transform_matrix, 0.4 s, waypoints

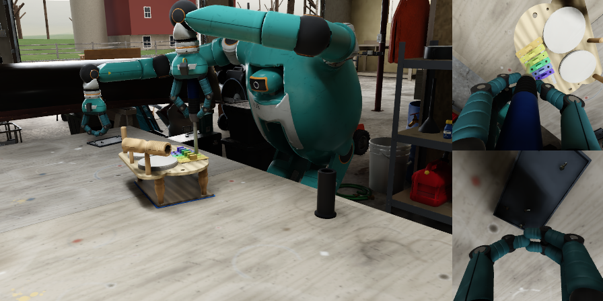R 566 -486 40, 0 0 -100, -68 73 0, 0, tips 0 -5 128, 12 3 130, -12 4 130. L 537 146 206, -5 1 -100, 69 -72 -4, 17, tips 0 18 145, 12 -18 146, -12 -15 147. Base. Camera 1105 1008 383, -59 -76 -26, -79 62 -3
right matrix: -0.731 -0.682 0.000 0.566 -0.682 0.731 -0.004 -0.486 0.003 -0.003 -1.000 0.040; gripper: 0.000; thumb: 0.000 -0.005 0.128; index: 0.012 0.003 0.130; middle: -0.012 0.004 0.130
left matrix: 0.721 0.691 -0.052 0.537 0.692 -0.722 0.009 0.146 -0.031 -0.042 -0.999 0.206; gripper: 0.017; thumb: 0.000 0.018 0.145; index: 0.012 -0.018 0.146; middle: -0.012 -0.015 0.147
base: 0.000 0.000 0.000

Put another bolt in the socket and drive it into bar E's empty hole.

right matrix: -0.731 -0.682 0.001 0.565 -0.682 0.731 -0.004 -0.486 0.002 -0.003 -1.000 0.040; thumb: 0.000 -0.005 0.127; index: 0.012 0.002 0.129; middle: -0.012 0.002 0.129
left matrix: 0.721 0.691 -0.050 0.537 0.692 -0.722 0.009 0.146 -0.030 -0.042 -0.999 0.207; gripper: 0.002; thumb: 0.000 -0.008 0.131; index: 0.012 0.008 0.133; middle: -0.012 0.000 0.141
